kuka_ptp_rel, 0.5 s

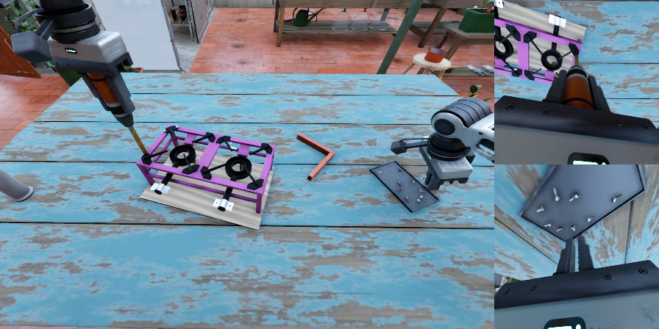R joints 43 66 -51 94 54 -97 121, 410 -476 41, -7 -37 -93, 99 -17 0, 7. L joints 95 51 -78 97 95 -105 34, 456 250 243, 1 0 -100, 23 97 0, 34. Torso joints 357. Base. Head 0 50. Camera 117 0 465, 64 0 -76, 0 -100 0

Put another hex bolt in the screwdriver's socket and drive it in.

R: GRIP(8.6)
L: GRIP(24.3)
